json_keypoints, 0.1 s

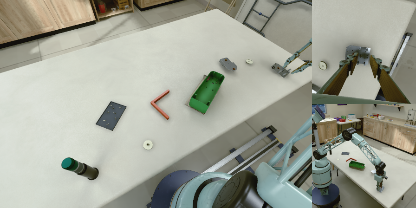R 746 -566 61, 12 10 -99, -75 -64 -16, 46. Base. Head 2 57. Camera 50 213 664, 55 2 -84, 4 -100 0
{"arm": {"points": [731.5, -578.5, 179.1, 770.3, -545.2, 65.7, 721.0, -587.3, 55.5]}, "base": [0.0, 0.0, 0.000], "head": [0.043, 0.989]}

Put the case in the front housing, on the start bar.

{"arm": {"points": [732.4, -577.4, 171.1, 771.3, -544.2, 57.7, 721.9, -586.3, 47.5]}}
